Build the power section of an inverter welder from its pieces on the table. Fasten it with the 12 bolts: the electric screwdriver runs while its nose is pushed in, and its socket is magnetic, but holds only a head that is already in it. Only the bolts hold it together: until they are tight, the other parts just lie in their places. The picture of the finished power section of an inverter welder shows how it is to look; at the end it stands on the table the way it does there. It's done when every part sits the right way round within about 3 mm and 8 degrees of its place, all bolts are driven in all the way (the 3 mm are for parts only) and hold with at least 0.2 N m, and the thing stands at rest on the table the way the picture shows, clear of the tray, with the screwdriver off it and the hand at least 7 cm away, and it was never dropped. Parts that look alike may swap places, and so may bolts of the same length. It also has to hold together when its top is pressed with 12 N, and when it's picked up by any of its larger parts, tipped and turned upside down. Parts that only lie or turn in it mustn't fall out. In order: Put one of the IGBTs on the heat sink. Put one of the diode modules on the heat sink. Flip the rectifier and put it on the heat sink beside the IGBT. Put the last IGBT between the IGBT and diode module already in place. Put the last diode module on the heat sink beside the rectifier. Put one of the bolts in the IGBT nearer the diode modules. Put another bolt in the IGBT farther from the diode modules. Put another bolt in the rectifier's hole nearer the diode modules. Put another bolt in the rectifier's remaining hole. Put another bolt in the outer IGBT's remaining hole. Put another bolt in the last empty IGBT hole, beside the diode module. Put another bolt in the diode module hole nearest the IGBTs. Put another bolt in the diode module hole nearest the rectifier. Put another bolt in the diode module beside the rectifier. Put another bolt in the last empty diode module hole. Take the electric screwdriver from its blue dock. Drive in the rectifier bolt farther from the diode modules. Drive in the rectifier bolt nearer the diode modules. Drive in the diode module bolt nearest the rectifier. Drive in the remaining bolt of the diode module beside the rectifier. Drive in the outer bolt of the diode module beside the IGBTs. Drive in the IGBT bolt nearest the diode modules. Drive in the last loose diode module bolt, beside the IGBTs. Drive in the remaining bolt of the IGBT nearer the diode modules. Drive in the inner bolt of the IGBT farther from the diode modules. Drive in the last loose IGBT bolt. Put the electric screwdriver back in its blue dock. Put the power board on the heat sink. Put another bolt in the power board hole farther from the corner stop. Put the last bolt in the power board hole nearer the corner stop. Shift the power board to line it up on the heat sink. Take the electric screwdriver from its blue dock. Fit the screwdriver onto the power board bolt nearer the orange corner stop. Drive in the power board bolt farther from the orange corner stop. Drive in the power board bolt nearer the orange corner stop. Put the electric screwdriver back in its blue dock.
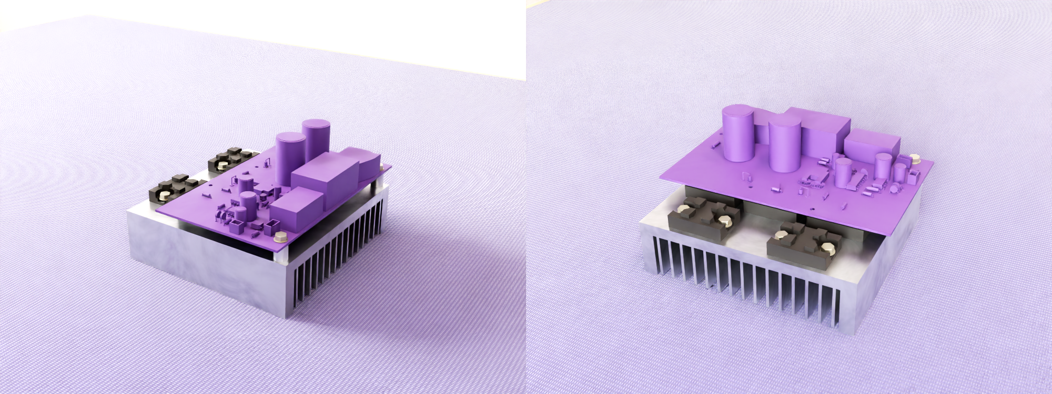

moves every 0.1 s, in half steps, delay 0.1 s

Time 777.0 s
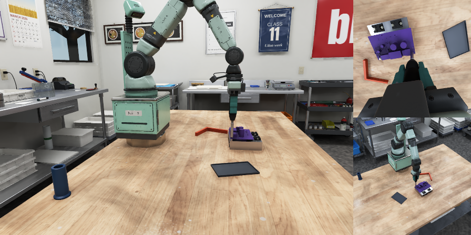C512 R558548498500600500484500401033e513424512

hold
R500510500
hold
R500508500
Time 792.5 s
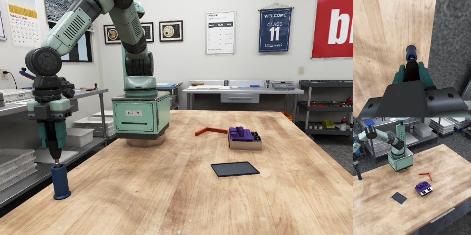C512 R411552408499600500400499502033e450438452

R500524500
R501520498
R501514498
R500510500
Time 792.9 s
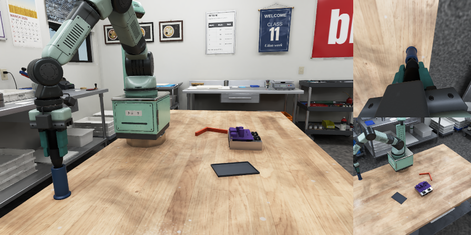C512 R411558407499600500400499502033e449442450

R500506500
R498504499
hold
hold
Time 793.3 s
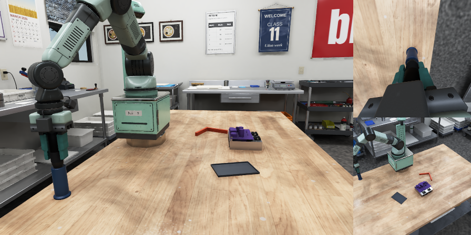C512 R411561407500600500400500502033e449443449

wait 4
R497502501500500500517
hold
hold
hold
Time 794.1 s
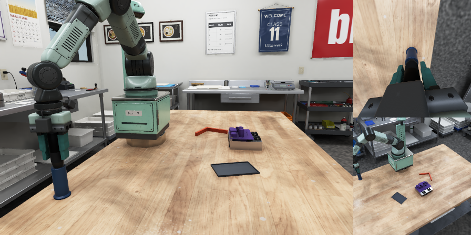C512 R411561407500600500400500502048e448443449

hold
R503492499
R503480499
R500462500
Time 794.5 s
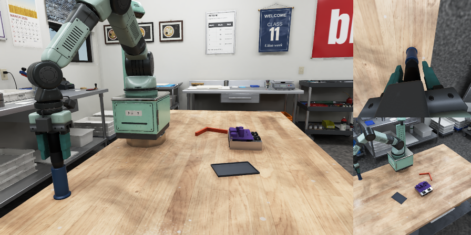C512 R411560407500600500400500502050e449443449

R497446501
R497430501
R499422502
R500426500
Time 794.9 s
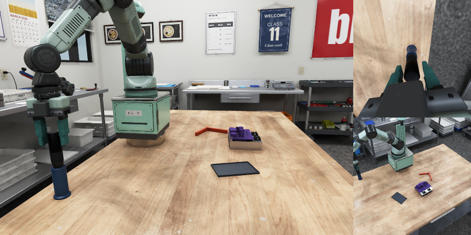C512 R411548407500600500400500502050e450437454

R503436499
R500452500
R502466501
R502484501
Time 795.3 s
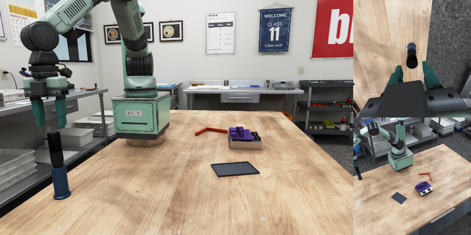C512 R411536407500600500400500502050e453430459

hold
hold
hold
hold
